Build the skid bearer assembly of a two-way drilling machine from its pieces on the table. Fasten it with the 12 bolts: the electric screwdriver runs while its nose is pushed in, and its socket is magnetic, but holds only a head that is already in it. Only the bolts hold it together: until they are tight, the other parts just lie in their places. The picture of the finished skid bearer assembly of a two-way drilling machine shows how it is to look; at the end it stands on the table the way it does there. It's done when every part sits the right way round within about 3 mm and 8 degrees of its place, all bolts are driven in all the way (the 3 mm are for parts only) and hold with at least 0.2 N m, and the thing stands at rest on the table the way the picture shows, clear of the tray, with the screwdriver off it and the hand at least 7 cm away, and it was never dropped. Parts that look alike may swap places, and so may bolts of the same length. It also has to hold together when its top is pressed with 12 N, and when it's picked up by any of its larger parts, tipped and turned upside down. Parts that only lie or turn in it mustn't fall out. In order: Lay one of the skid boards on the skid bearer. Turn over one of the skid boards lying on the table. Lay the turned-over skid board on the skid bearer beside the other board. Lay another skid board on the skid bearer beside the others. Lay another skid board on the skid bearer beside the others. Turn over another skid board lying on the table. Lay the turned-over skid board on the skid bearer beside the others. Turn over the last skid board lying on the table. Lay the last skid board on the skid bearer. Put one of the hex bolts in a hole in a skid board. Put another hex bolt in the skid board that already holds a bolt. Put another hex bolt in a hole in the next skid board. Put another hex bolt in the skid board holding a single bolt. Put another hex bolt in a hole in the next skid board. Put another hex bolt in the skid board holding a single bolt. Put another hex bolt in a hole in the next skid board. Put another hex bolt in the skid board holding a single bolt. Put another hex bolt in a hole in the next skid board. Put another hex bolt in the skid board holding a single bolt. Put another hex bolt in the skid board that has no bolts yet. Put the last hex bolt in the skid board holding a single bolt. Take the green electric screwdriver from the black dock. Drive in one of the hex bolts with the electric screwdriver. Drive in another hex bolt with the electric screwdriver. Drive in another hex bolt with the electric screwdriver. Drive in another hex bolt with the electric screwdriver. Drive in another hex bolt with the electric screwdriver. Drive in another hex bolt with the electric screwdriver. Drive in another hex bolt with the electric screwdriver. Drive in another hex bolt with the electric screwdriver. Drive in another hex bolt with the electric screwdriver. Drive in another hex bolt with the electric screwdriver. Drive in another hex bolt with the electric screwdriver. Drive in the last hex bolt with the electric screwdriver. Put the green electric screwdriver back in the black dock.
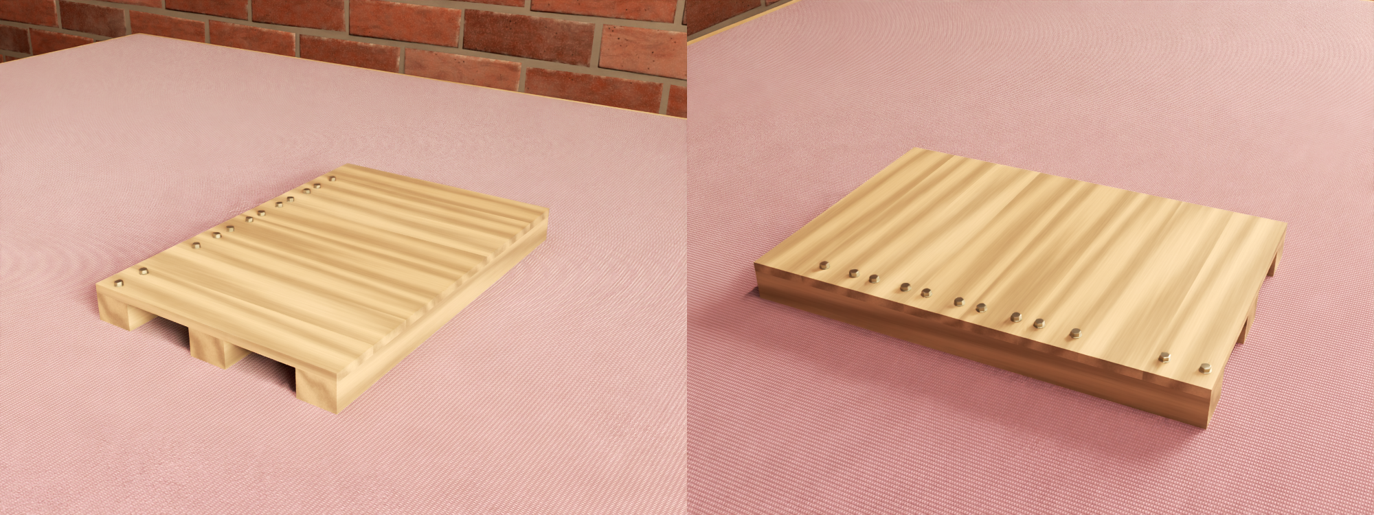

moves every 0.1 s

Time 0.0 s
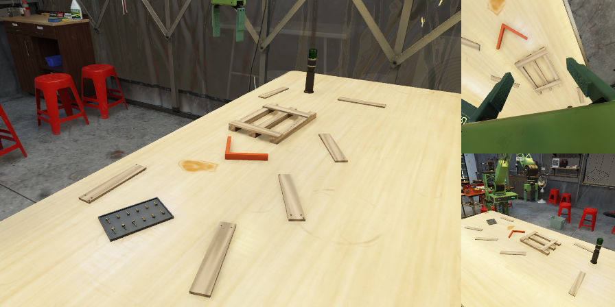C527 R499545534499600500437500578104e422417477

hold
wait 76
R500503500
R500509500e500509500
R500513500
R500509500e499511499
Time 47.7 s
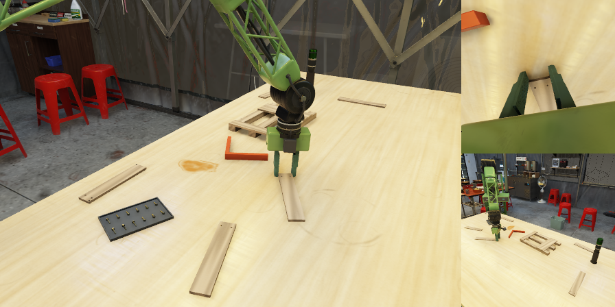C527 R539630464499600500600501499038e468480436

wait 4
R500500500500500500515
R500500500500500500506
hold
hold
R500498497500500500519
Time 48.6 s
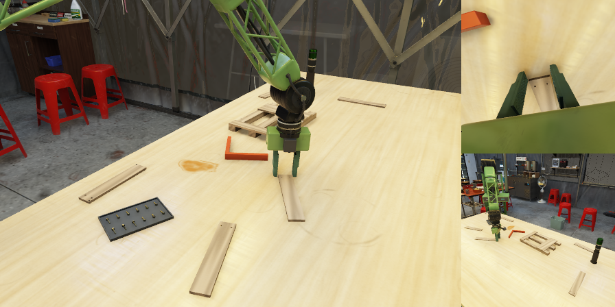C527 R539630464500600500600500499044e468480436

R500491493
R500488484
R500492475
R500498471
R500499473
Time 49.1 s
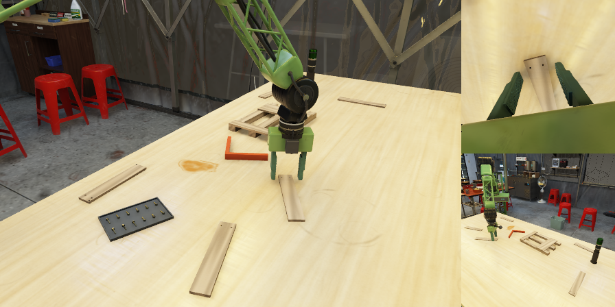C527 R539626454500600500600500499063e468475430

R500498478
R500499483
R500500489
R500500495
hold
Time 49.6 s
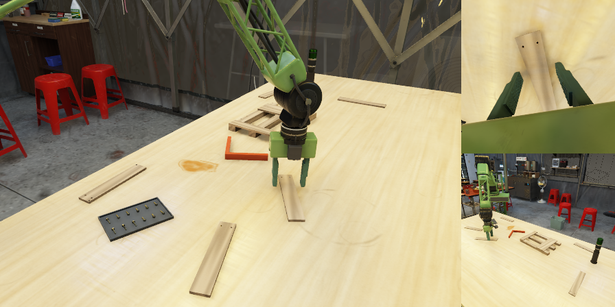C527 R539626446500600500600500499063e468473425

hold
hold
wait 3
R500501500
R500504500
R500506500
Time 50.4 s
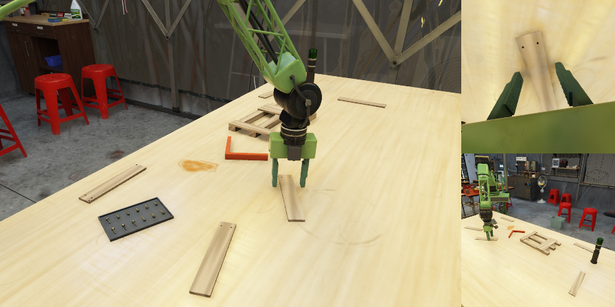C527 R539627446500600500600500499063e469474425

R500506501
R500504501
R500504500
R500503500
R500503500
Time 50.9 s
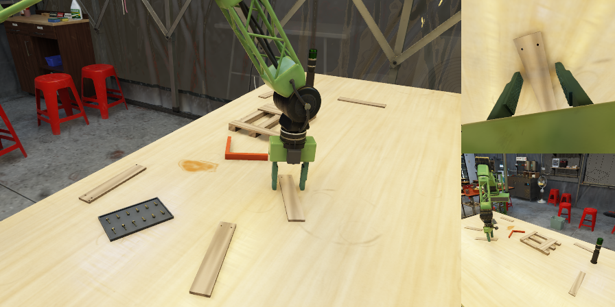C527 R539629446500600500600500499063e469475425

R500504500
R500505500
R500500500
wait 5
R500501500500500500460
R500501500500500501460
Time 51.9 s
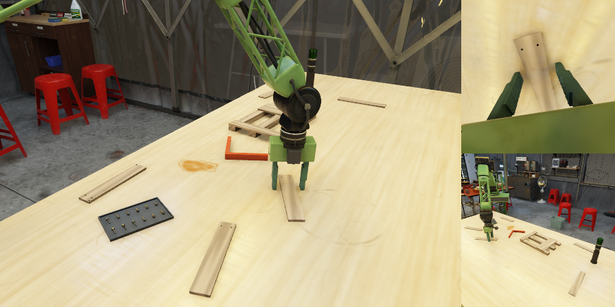C527 R539629446500600500600500499062e469475425

R500500500500500501460
R500500500500500500460
R500499500500500500490
R500500500500500500490
R500500500500500500490
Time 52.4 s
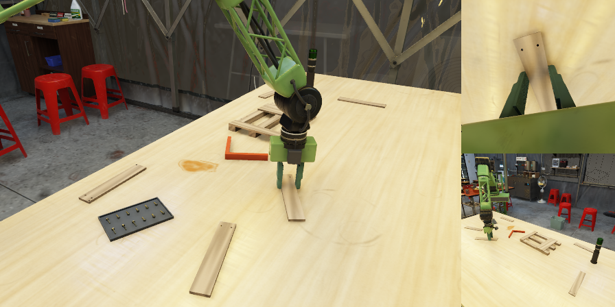C527 R539629446499600500600501499038e470476425

hold
hold
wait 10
R500498500
R500487501
R500477502500498500500
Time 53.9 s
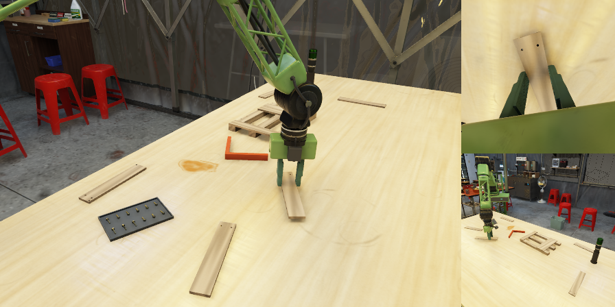C527 R539625447499600500600501499038e469474425

R502476505500488500500
R504482508500477500500
R505486511500472500500
R505488513500470499500
R506490514500469499500
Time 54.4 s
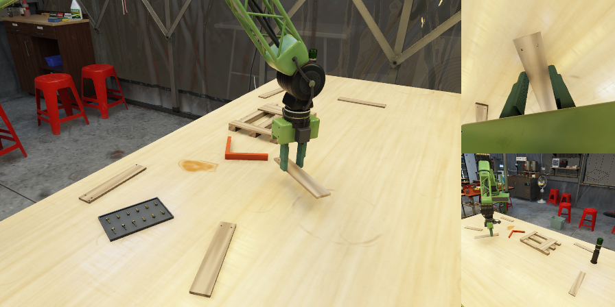C527 R541617452500600500590500543038e466469427

R506491514500469500500
R506492513500470500500
R506495513500470500500
R506496512500469500500
R505497512500469500500
